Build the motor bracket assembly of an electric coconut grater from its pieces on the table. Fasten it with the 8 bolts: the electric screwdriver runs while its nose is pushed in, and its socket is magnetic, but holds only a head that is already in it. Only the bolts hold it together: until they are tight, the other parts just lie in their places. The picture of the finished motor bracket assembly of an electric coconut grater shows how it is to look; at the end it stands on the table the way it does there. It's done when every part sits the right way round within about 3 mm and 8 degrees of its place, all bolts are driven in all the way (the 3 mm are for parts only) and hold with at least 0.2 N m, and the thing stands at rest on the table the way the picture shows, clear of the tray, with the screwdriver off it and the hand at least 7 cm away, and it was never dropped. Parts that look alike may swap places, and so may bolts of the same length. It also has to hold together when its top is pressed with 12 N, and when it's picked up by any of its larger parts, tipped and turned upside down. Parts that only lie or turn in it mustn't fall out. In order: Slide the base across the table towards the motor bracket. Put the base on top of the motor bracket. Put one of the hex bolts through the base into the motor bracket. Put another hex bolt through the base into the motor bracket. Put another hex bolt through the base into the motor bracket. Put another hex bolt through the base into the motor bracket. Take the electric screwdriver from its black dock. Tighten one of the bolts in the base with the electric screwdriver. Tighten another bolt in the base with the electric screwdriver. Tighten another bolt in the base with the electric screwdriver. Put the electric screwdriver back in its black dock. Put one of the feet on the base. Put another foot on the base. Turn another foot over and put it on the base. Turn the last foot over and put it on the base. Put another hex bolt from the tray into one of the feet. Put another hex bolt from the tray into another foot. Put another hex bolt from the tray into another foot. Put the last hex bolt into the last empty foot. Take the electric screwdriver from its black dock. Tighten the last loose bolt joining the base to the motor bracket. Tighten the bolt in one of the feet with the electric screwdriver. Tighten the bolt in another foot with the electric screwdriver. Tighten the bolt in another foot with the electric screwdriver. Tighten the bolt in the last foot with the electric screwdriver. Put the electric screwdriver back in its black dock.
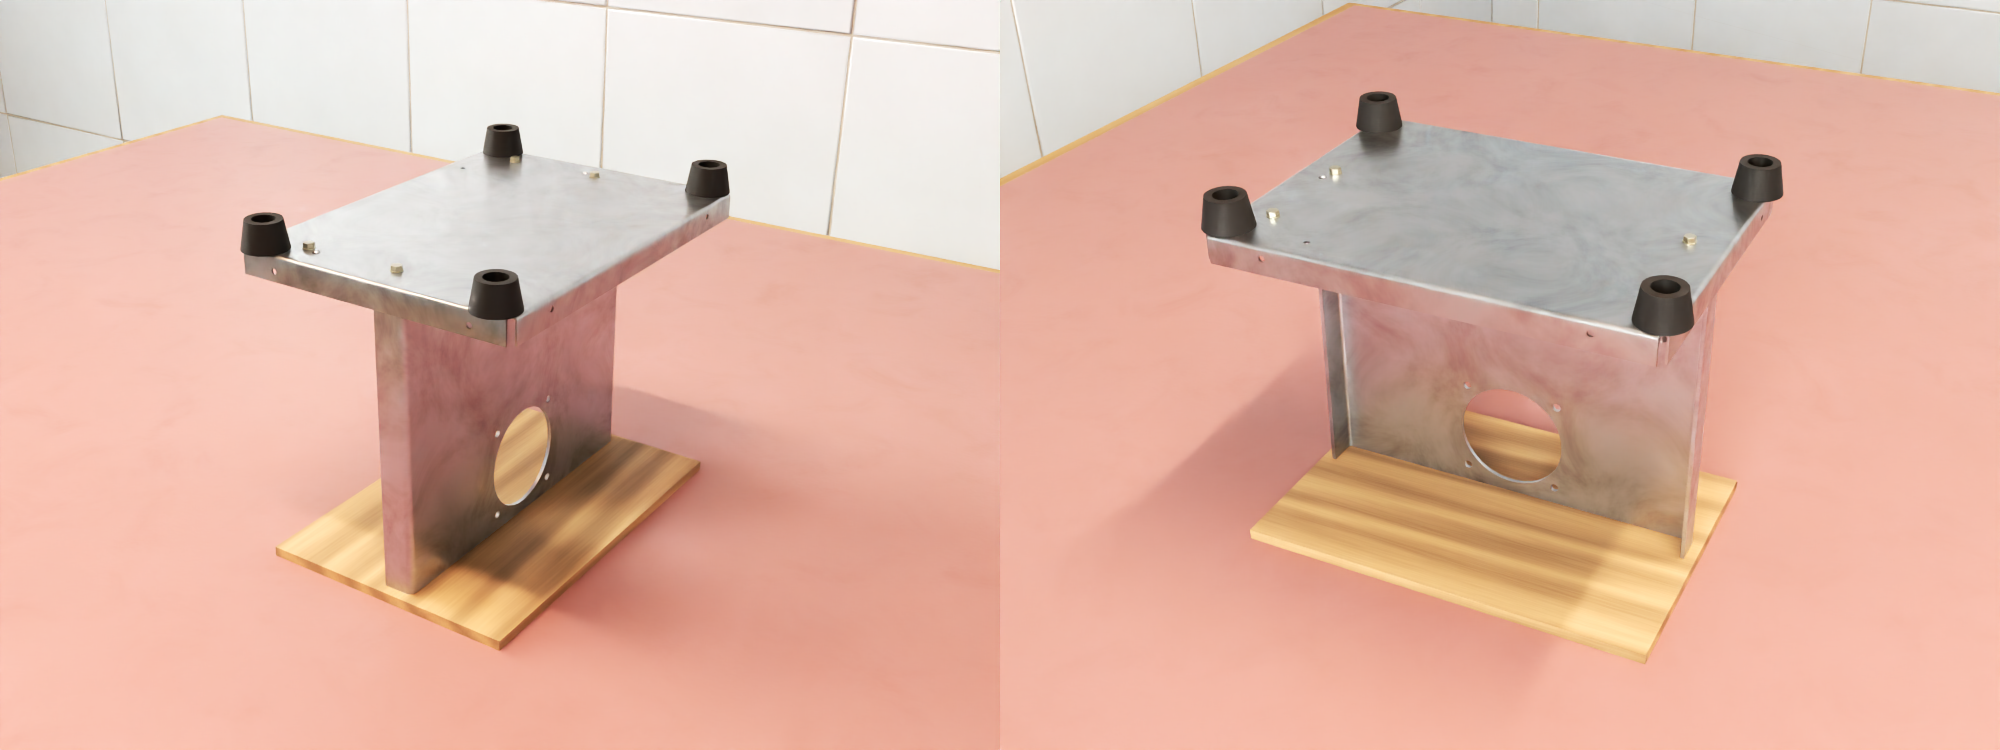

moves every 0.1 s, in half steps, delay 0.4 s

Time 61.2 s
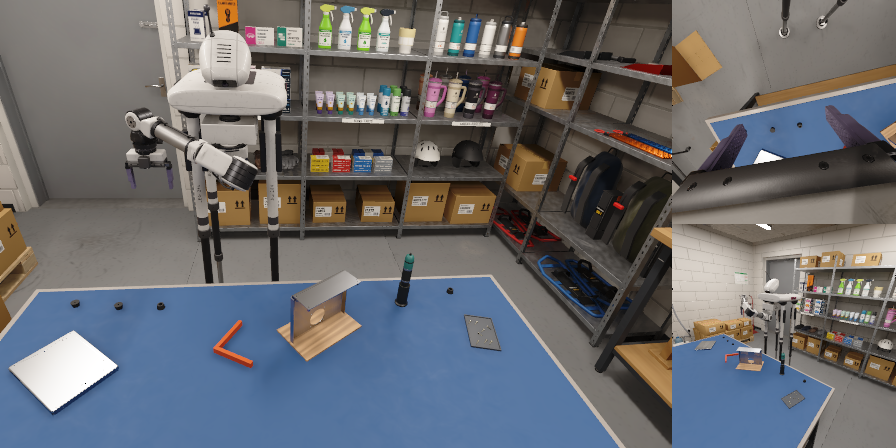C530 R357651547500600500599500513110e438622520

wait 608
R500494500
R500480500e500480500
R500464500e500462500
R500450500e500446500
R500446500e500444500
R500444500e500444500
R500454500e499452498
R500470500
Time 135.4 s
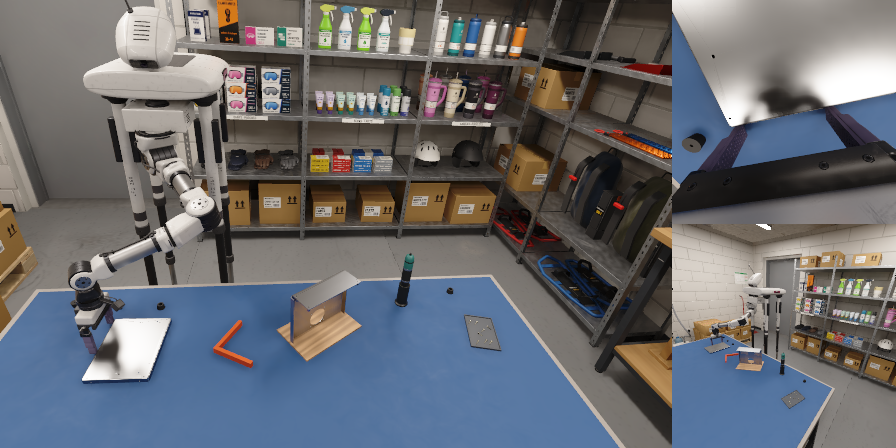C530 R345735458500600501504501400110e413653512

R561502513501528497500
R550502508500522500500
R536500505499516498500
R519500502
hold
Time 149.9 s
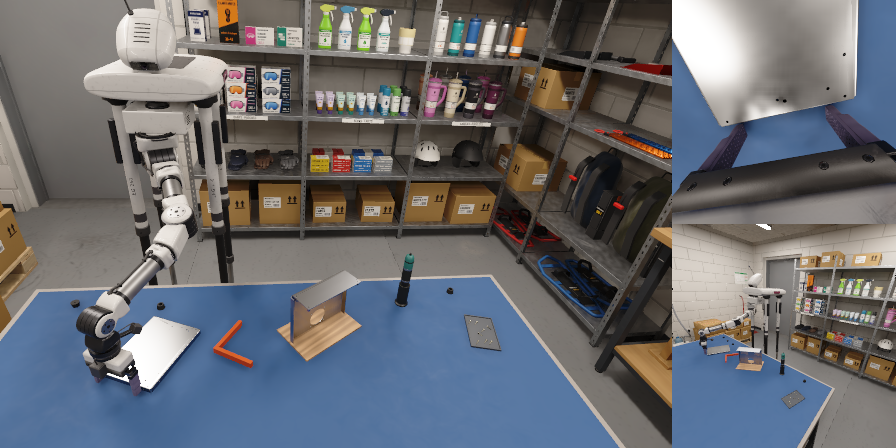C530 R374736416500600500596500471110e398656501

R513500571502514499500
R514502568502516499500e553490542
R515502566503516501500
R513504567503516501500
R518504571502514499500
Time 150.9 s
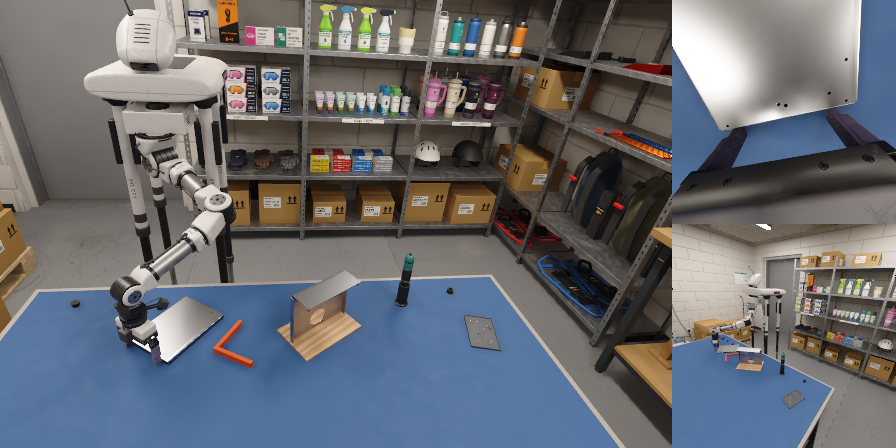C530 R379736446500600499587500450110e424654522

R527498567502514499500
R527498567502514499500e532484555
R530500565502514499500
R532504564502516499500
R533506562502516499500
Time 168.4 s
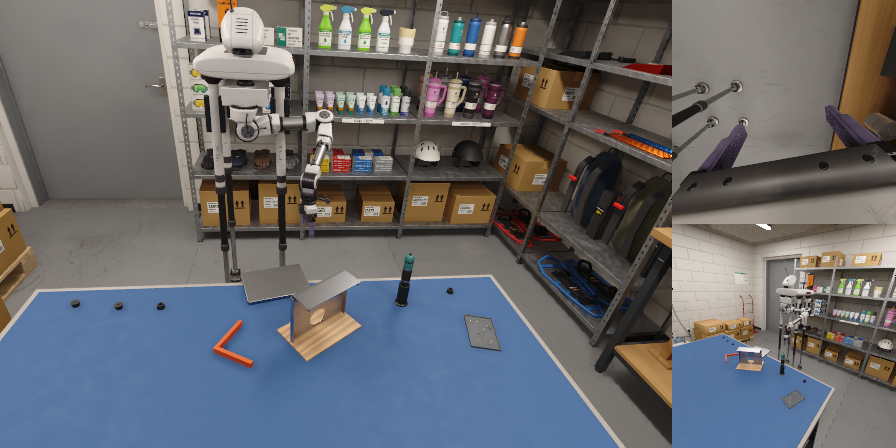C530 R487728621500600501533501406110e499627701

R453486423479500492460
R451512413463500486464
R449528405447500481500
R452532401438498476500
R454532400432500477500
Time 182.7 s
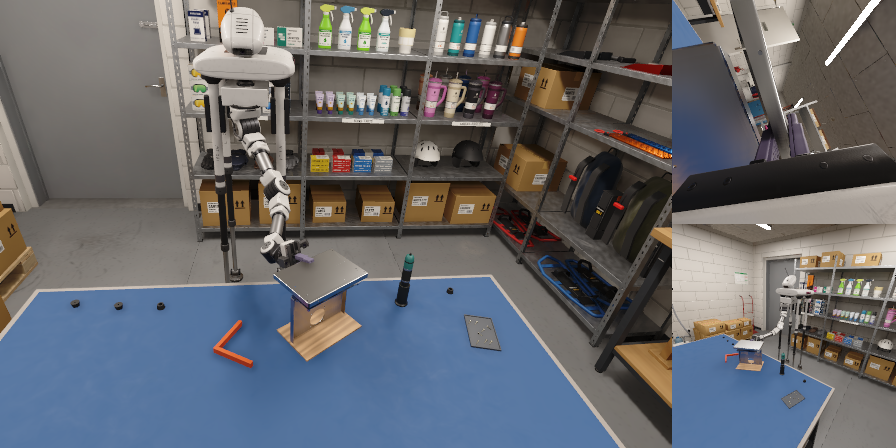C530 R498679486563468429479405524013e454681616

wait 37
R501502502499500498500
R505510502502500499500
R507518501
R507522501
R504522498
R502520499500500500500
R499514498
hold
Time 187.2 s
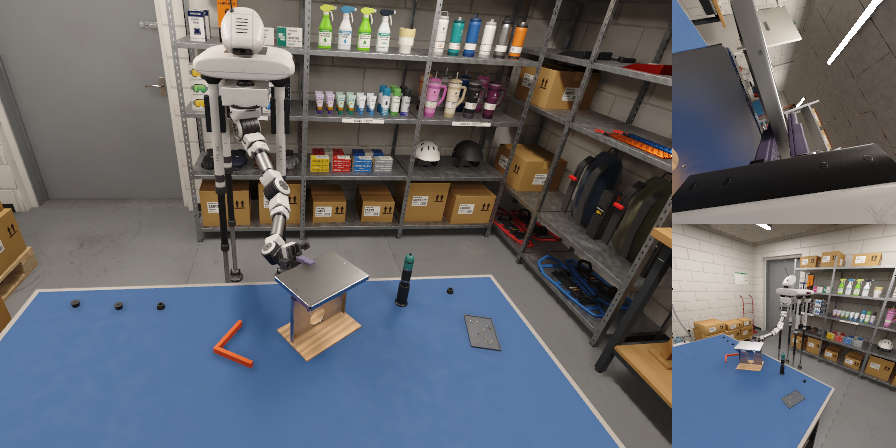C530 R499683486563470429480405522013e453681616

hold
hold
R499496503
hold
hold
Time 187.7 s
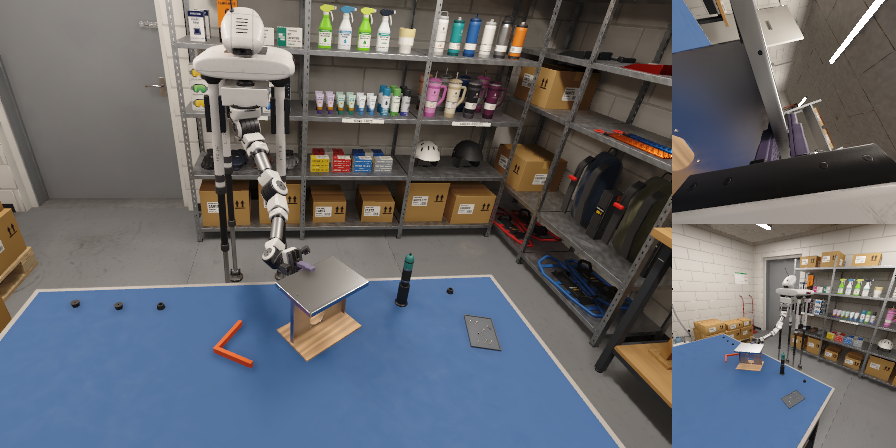C530 R499686486564471429480404522013e451681614

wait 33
R500498500
R499500498
R499502498
R498502501
R499504503
R499502503
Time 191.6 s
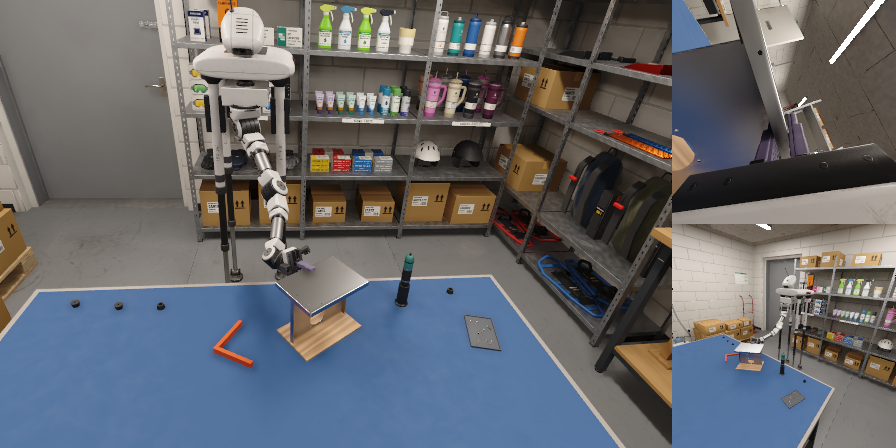C530 R499687486564471429480404522013e451681614

R500502500
hold
hold
hold
hold
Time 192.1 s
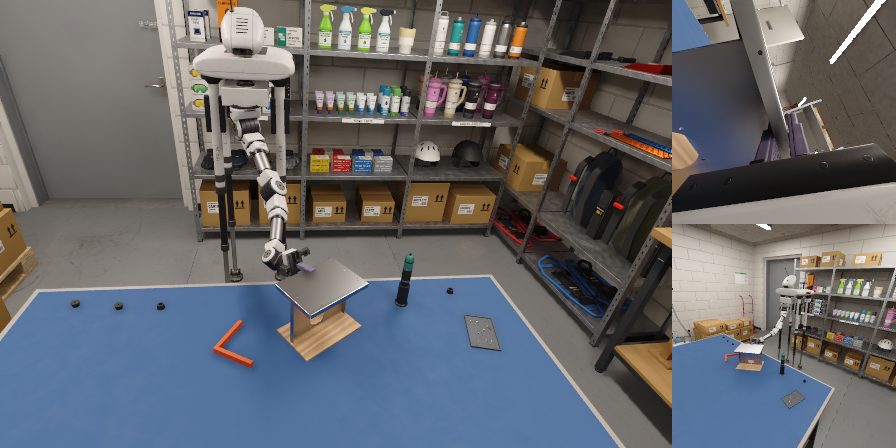C530 R499688486564471429480404522013e450680613

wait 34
R499496503499498498500
hold
hold
hold
hold
hold
hold
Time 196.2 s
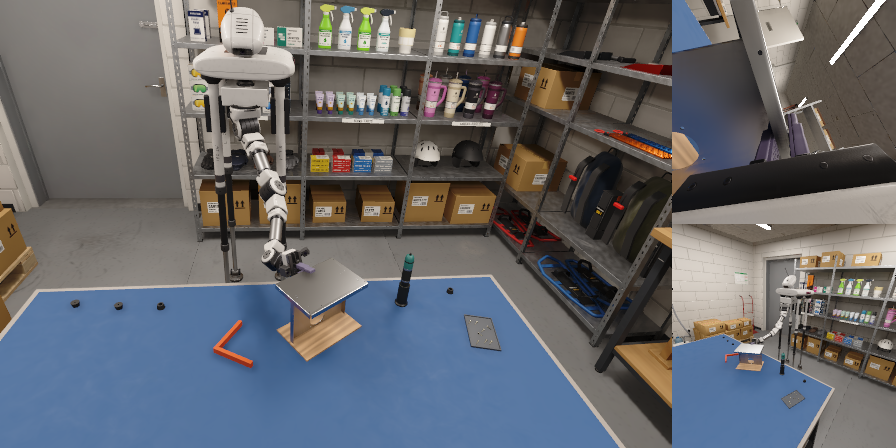C530 R499688486564471429480404522013e450680613

hold
hold
hold
hold
hold
hold
hold
hold
hold
hold
hold
hold
hold
hold
hold
hold
hold
hold
hold
hold
hold
hold
hold
hold
hold
hold
hold
hold
hold
hold
hold
hold
R501498502
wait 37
R501498502500500500519
hold
hold
hold
hold
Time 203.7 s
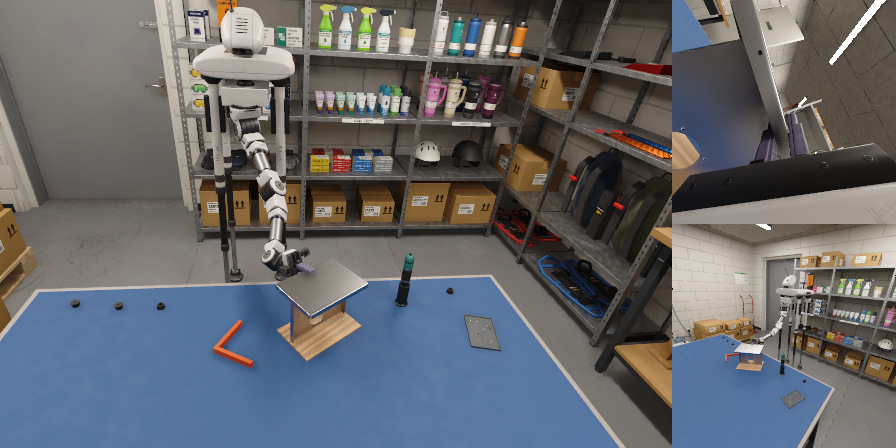C530 R499688486564471429480404522013e450681614

hold
hold
hold
hold
hold
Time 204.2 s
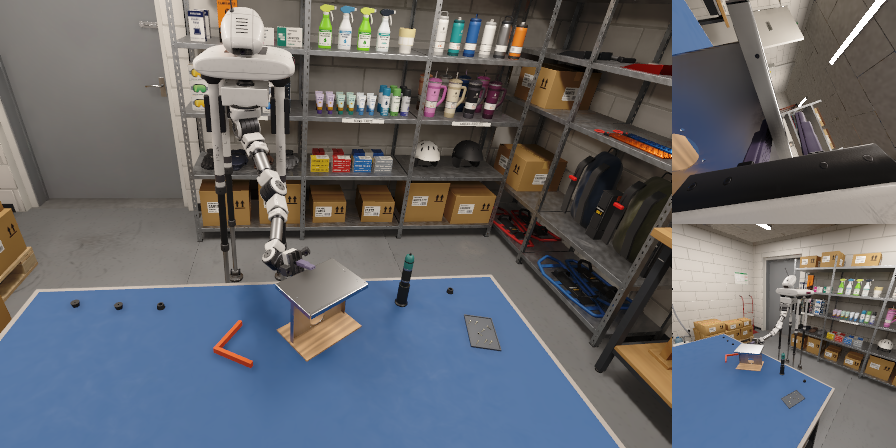C530 R499688486564471429480404522032e450681614

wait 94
R498500501
R493502508
R484508518
R470516534
R457520544498500501490e520552557
R466500540494502507500
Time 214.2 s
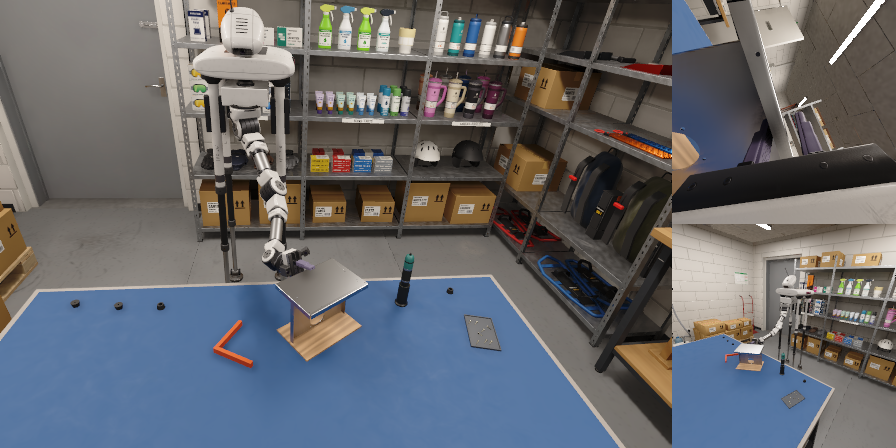C530 R499688486564471429480404522032e451681614

R487470524491504513500
R515432500483506521500
R531406481479508525500
R543390473474510530500
R540390477474512530500
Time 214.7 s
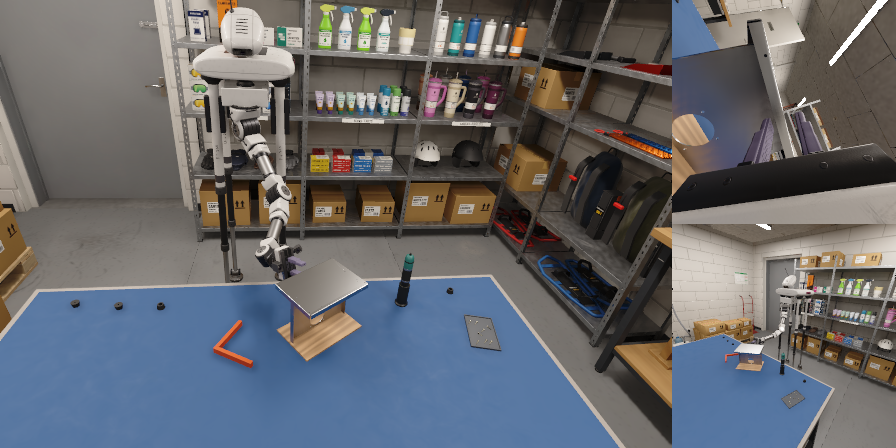C530 R492689495564472429485404524024e455691626

R536392483474512530500
R531390490475514527500
R524386489475516527500e522460490
R519380489472516526500
R514378491472516526500
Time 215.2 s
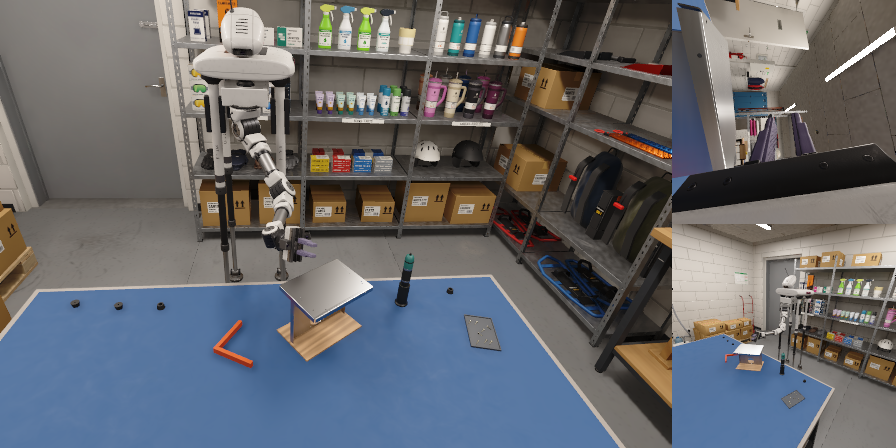C530 R500663490565473429511411544022e459683622

R514384498473518523500
R512382503473518522500e518460492
R510380507473518522500
R505378511472520520500
R505378515472520520500
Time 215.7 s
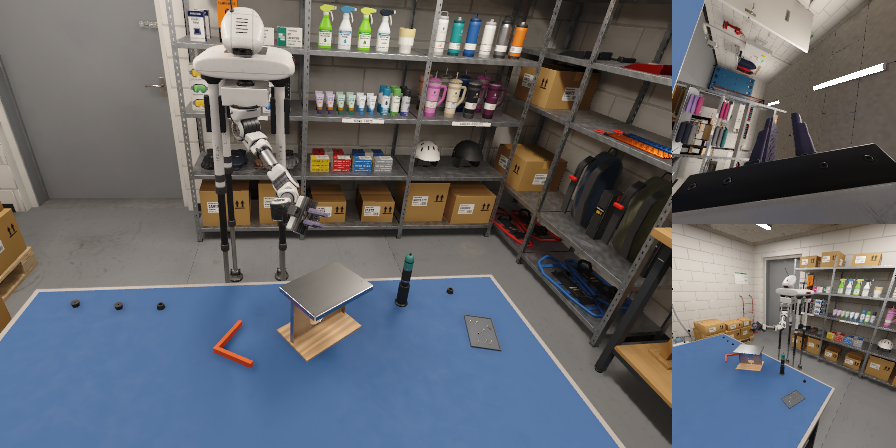C530 R505634488561471426537428559022e464673619

R505380520471520518500e516462497
R504382522471520518500
R504384527472520515500
R496382530472522515500
R495382533471522513500
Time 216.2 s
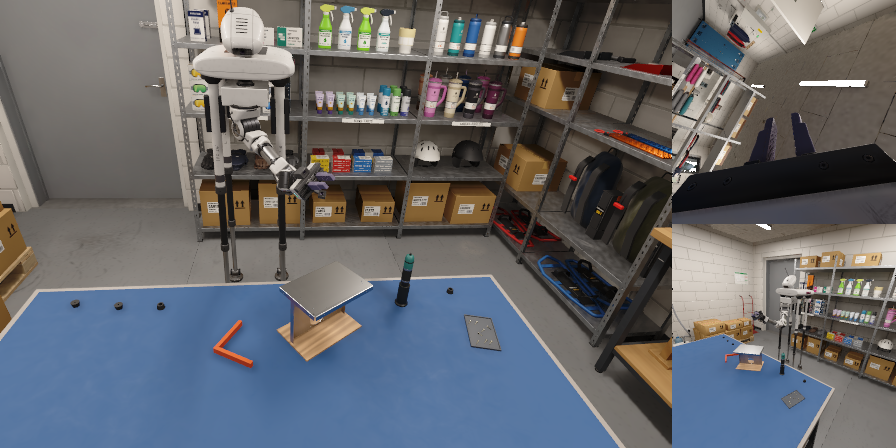C530 R507604491554463425558452566022e467664617

R496384535471522513500e513462499
R494388538473522513500
R492390544472522511500
R491388548472522511500
R493388552471522509500
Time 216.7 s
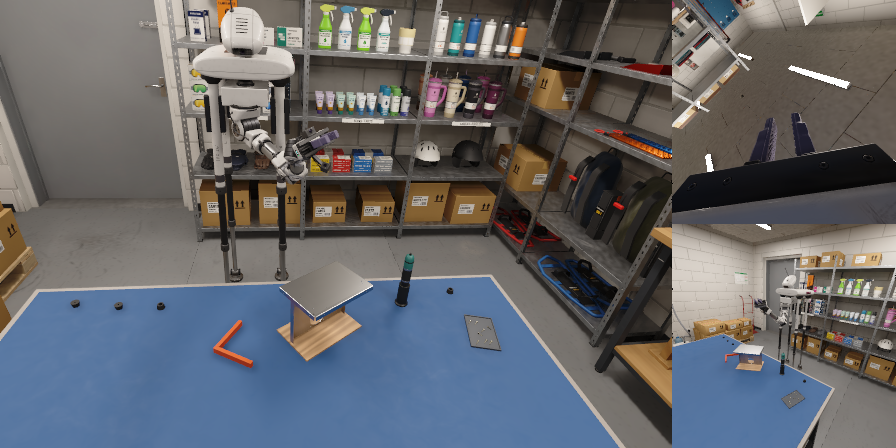C530 R507575498546451426575477562022e470655616

R493390561471522509500
R491396570471522509500
R491402575470524507500e511478508
R493406574470524507500
R495408575472522506500
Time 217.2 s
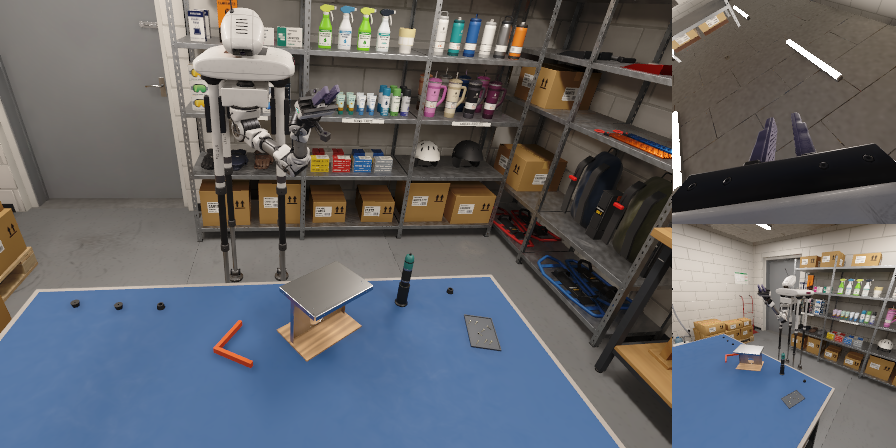C530 R505547511537437432587498549022e472646615

R492406579471522505500
R494404582470522503500
R494408582469522504500
R495412588469522505500
R495418593470522503500
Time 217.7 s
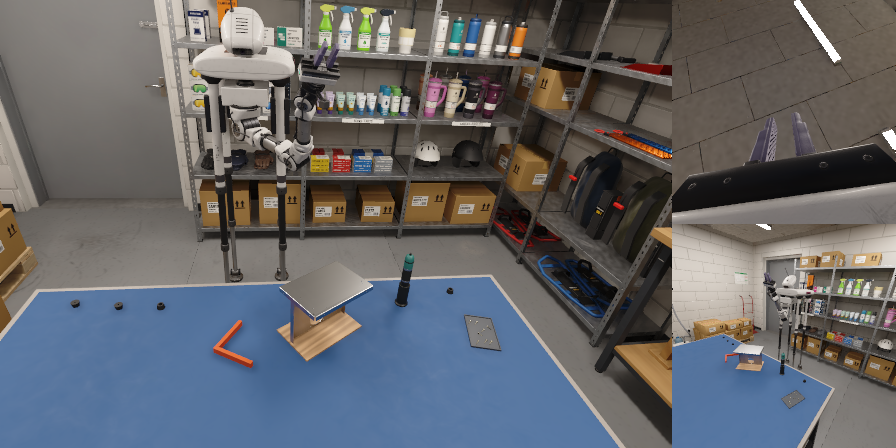C530 R503523530529423442595514529022e473640616

R494424602470522501500
R496430605470522501500
R498434609468522502500
R502434614468522502500
R503442616468522502500
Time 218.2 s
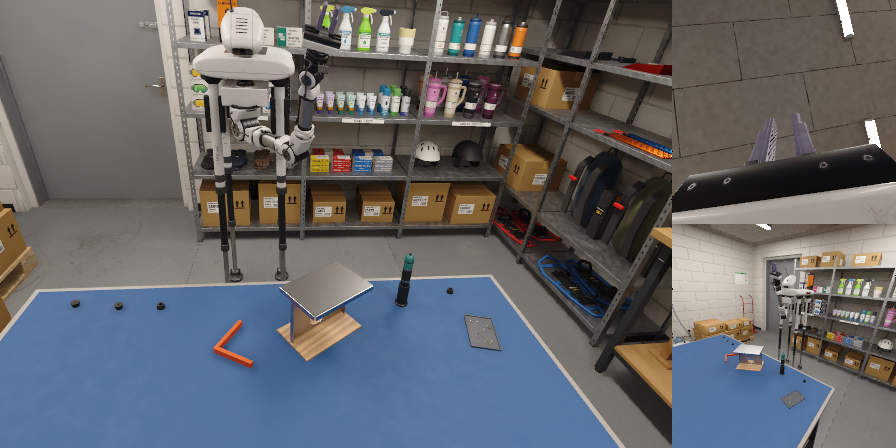C530 R502502552521411459598521506022e473634615

R504450617469520499500
R506460616467520500500
R510466617467520500500
R511470618467520500500
R514474624466518498500
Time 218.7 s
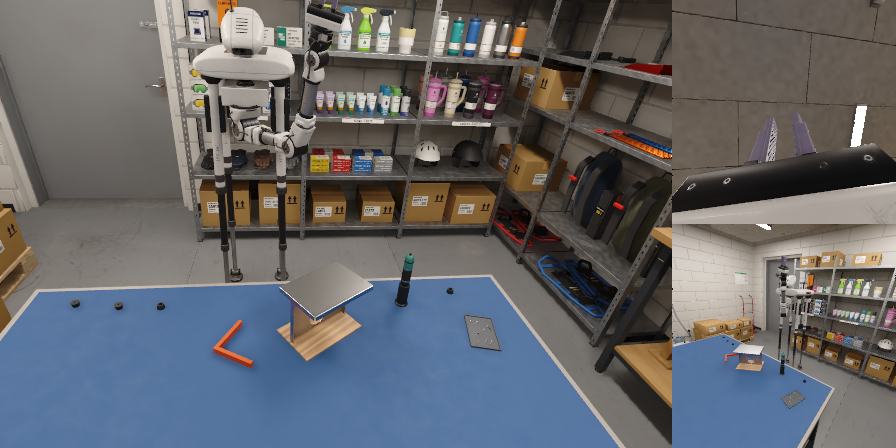C530 R502486581516403481596520481022e472628615

R516482625464518499500
R521486625464518499500e482474491
R525496621464518499500
R530502621463516497500
R534512621462516498500
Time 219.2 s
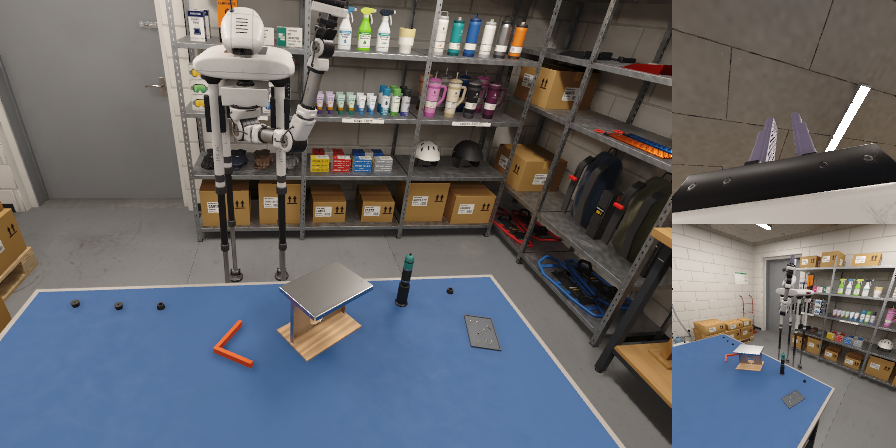C530 R505479611515401507591511461022e470623614

R534518621462516500500
R533528615462516500500
R535536614462514500500
R542544609462514500500
R543552606461512501500
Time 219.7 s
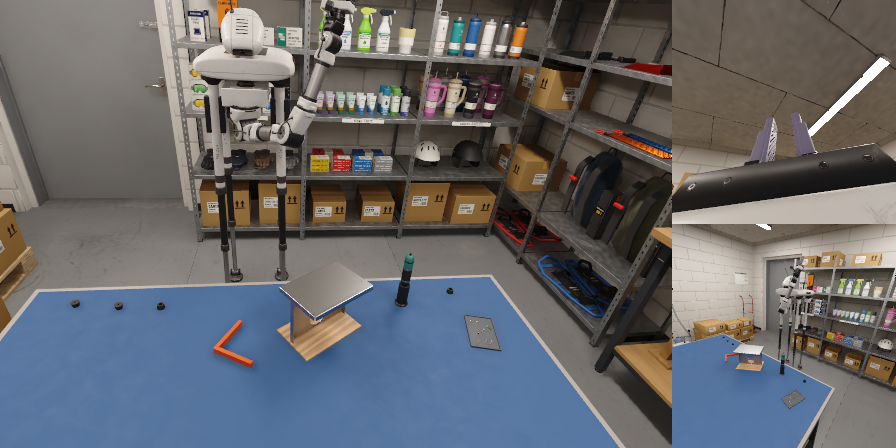C530 R513481641516408534584495447022e467618613

R541558602460512499500
R538566601461510501500e484476494
R539574599461510501500
R540580592459510502500
R541590583459510502500
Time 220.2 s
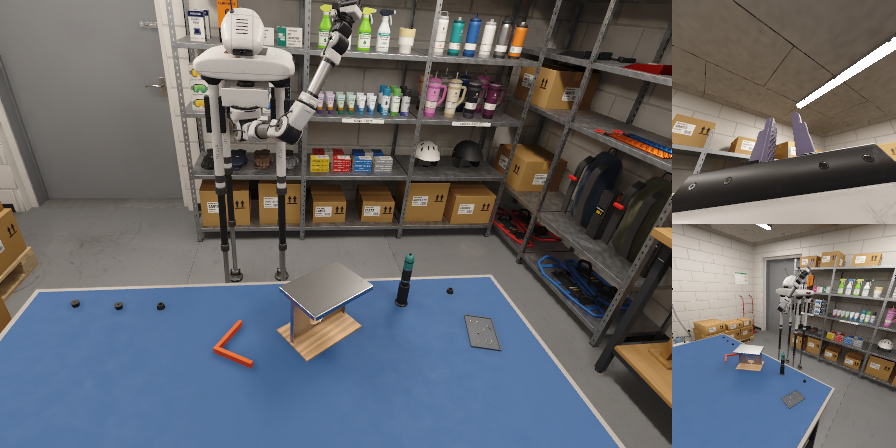C530 R523492668521423560578476442022e465613612

R543596577460510503500
R545602569460508503500
R545604563460508503500
R542606551460508505500e481472498
R537610542459508506500
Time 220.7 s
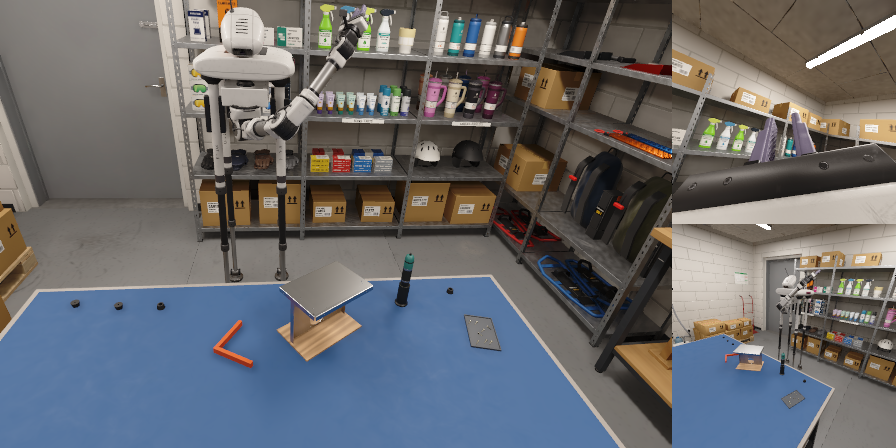C530 R533513690528448580573458447022e462608611

R535616532459506506500
R537622527460506508500
R538626520460506510500
R533626513460504510500e486474502
R529628506460504510500
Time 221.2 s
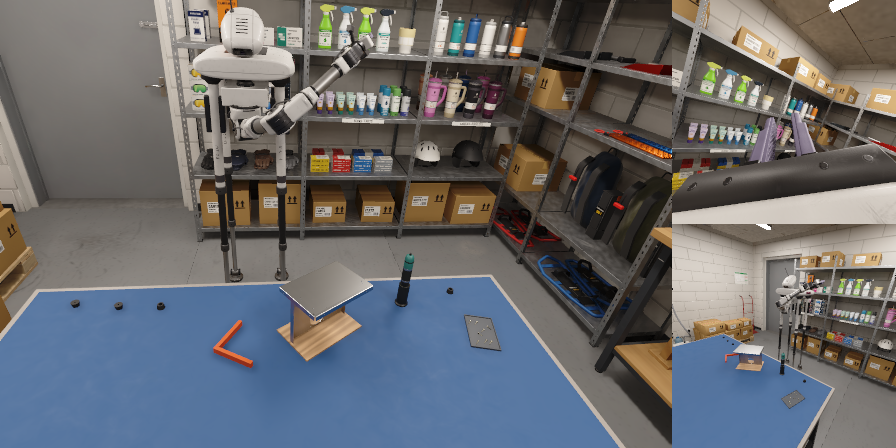C530 R543540703535479591572444460022e458603611

R529626495460504510500
R525626486461504511500
R519622480461504511500e496496502
R515620475462504513500e503510496
R512614470464504512500
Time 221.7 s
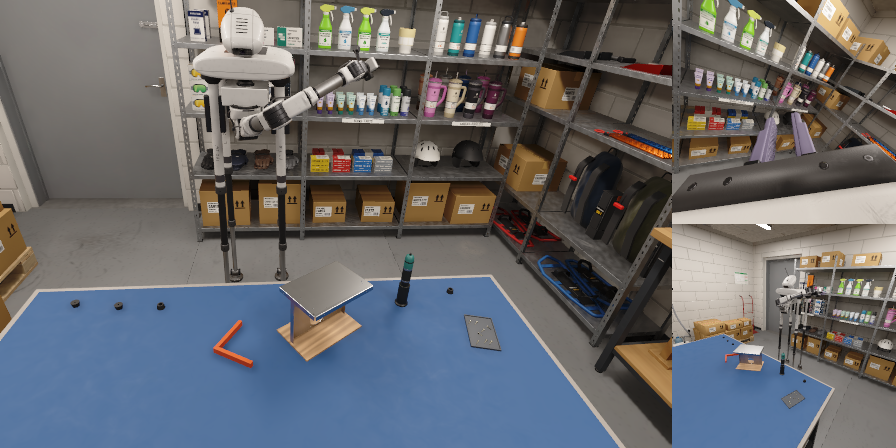C530 R551572706539513591576439476022e455599611

R509578476474502510500
hold
hold
R498498501
hold
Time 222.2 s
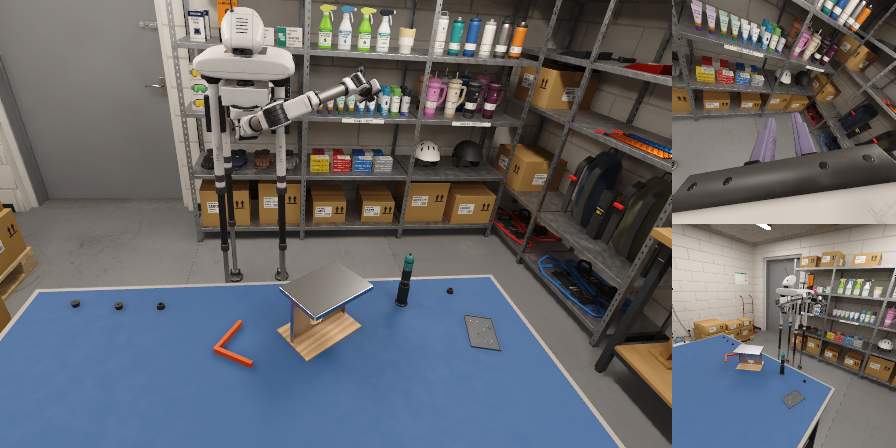C530 R555599699539543582581442492022e455599611

R500500500
R501516493495502503500e501510497
R501558473482502508500e501516493
R500594452471504513500e498518490
R499610436466504516500e497518488
R495610432464504517500
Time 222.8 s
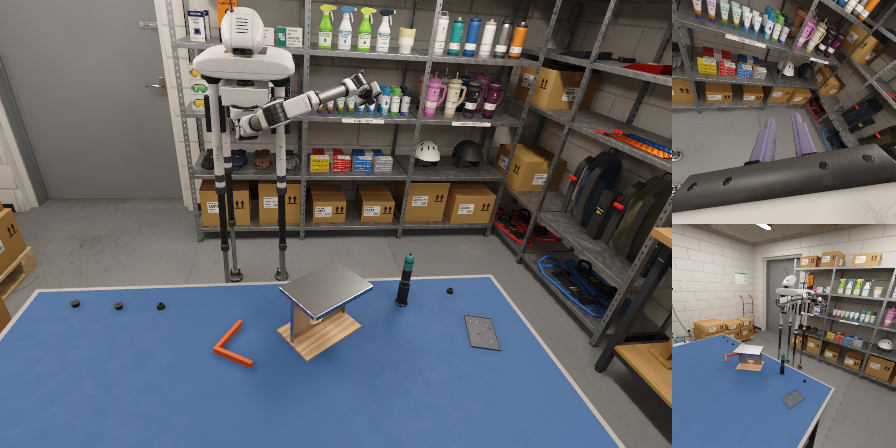C530 R555600699538544581581442493022e455599611

R486608427464504517500e489504490
R478606424464504517500e487510486
R473602422465504519500
R471596419465504520500
R467592416465504520500e487506491
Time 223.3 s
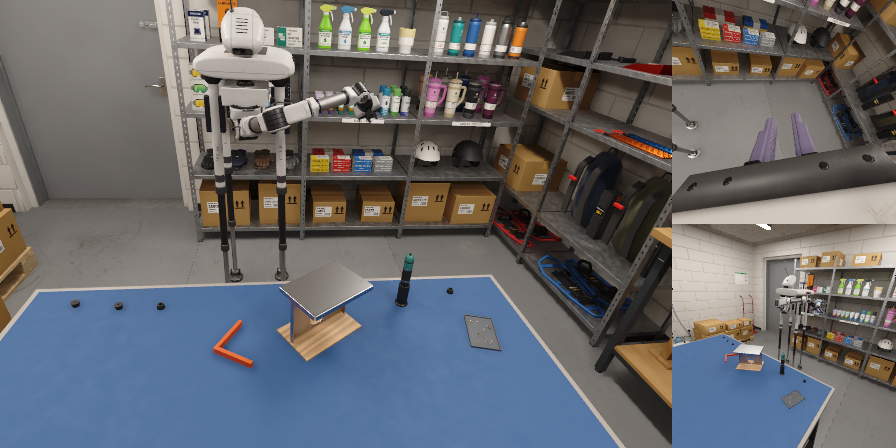C530 R555623686534567566588452504022e454602609

R466588412467504520500
R465582406465504520500
R461576401465504520500e486498493
R454570400464504521500e485514487
R449566400465506520500
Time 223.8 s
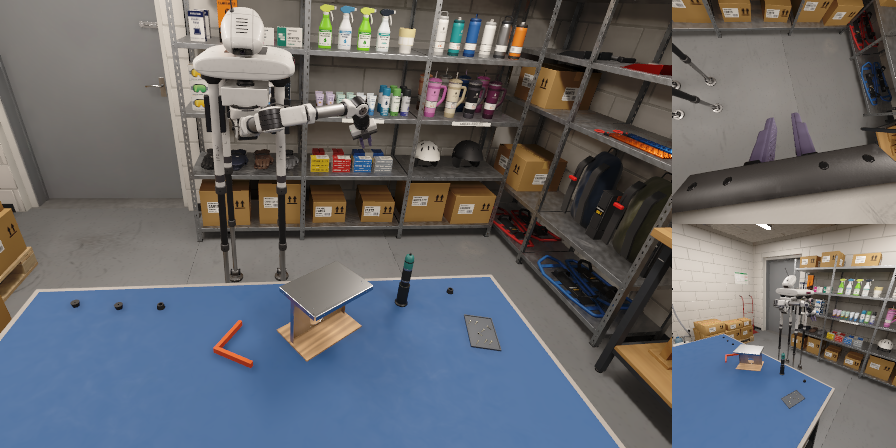C530 R547648666523588541594469513022e450605606

R452556406467506520500
R458546420471504518500e490504493
R471532443479502512500e496520491
R482522466488502508500
R493508485
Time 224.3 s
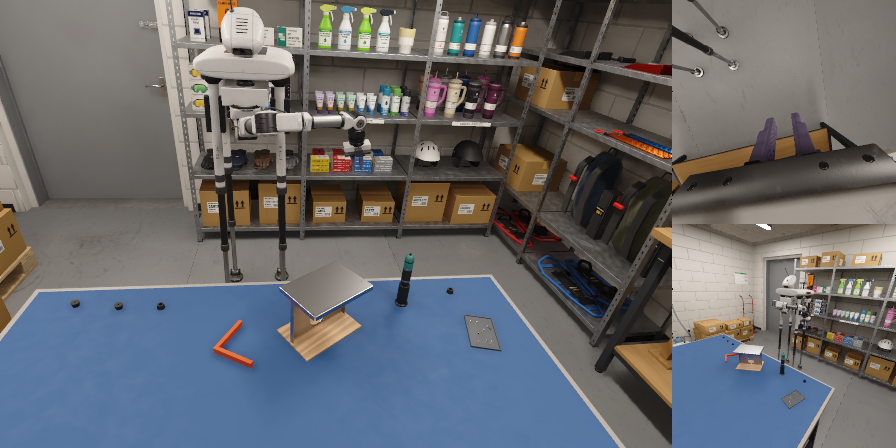C530 R536666641508599513598490514022e446605603

hold
R501500502498500501500
hold
hold
hold
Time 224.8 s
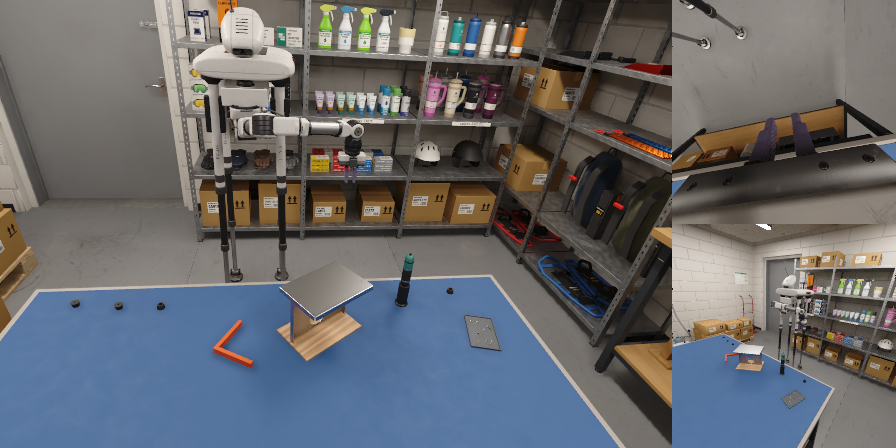C530 R531672631500600501599500513022e445607602

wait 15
B501502500
B502504500
B503507500
B504510500
B505513500
B506515500
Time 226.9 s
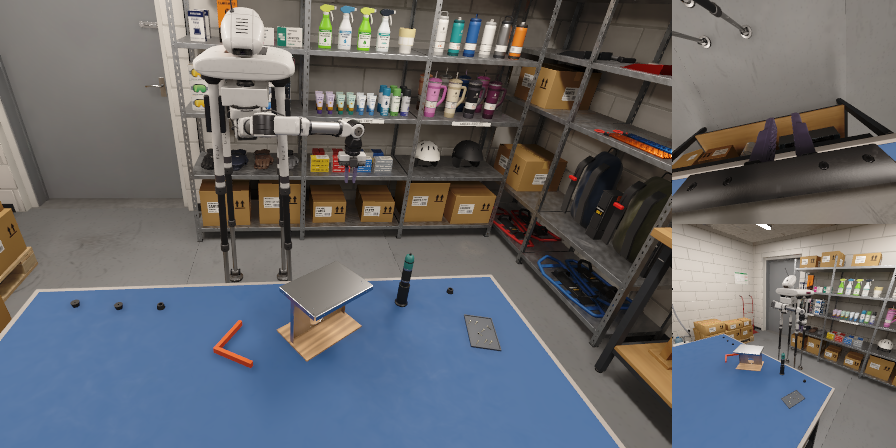C530 R531672631500600500599500513022e446607602

B507517500
B508520500
B508523500
B509525500
B510527500
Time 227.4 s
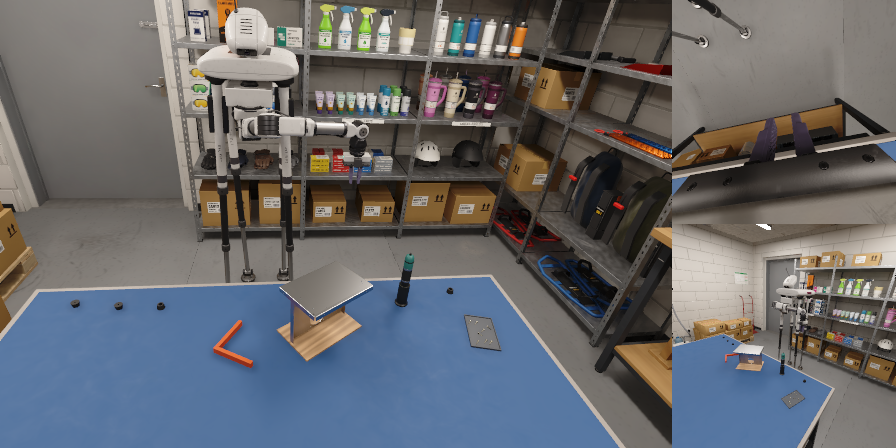C530 R538672629500600500599500513022e453607600

B512529500
B513531500
B514533499
B514535499
B514537500
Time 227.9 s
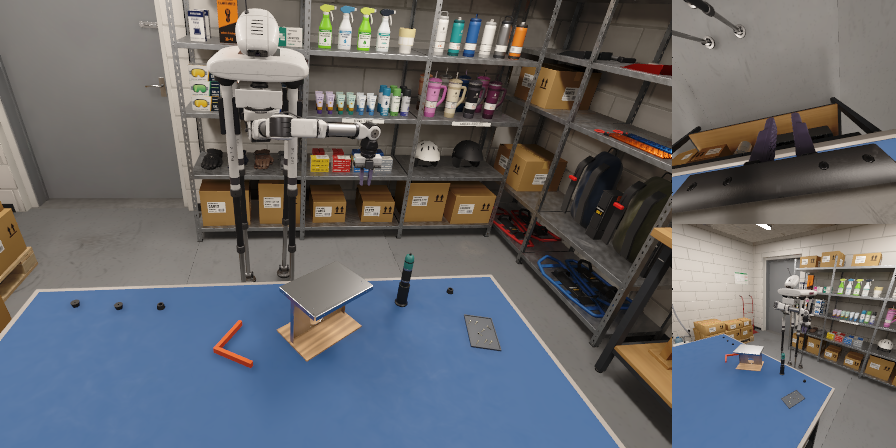C530 R550672626500600500599500513022e466607597

B515539500
B516540500
B517542500
B517543500
B518545500
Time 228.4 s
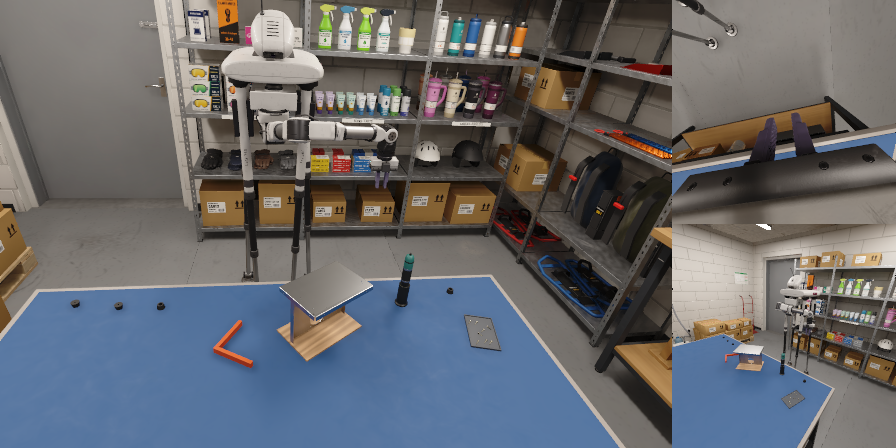C530 R568672621500600500599500513022e484607592

B518546500
B518547500
B519548499
B519548499
B520549500
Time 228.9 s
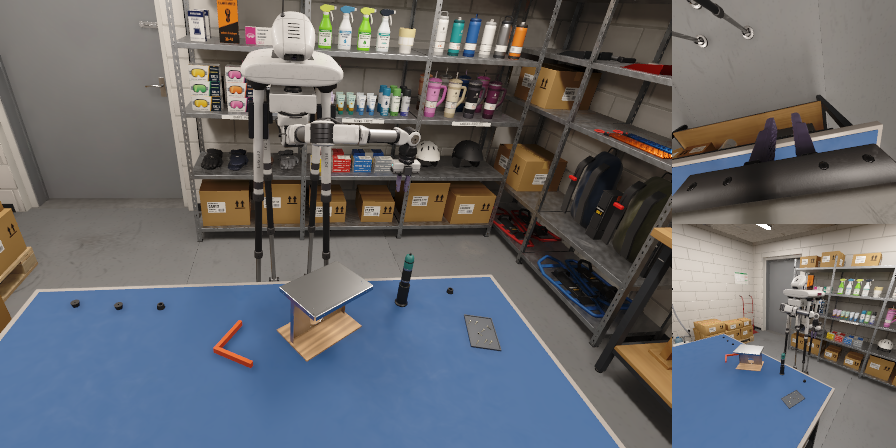C530 R590672615500600500599500513022e507607586

B519550500
B520550500
B520550500
B520550500
B520551500
